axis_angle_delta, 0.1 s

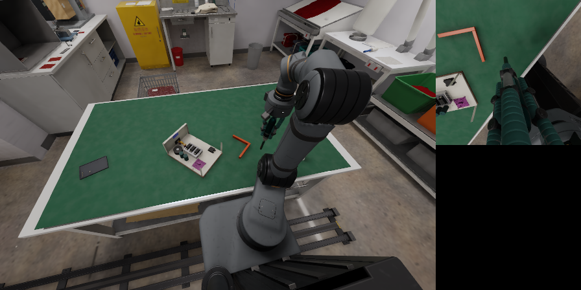R 401 -173 262, 0 0 -100, -28 -96 0, 30. Base. Camera 12 152 773, 58 -13 -80, -22 -98 0

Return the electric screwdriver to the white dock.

position: -0.7 -5.1 0.1; rotation: -0.98 0.18 -0.10 0.6; gripper: 0.0
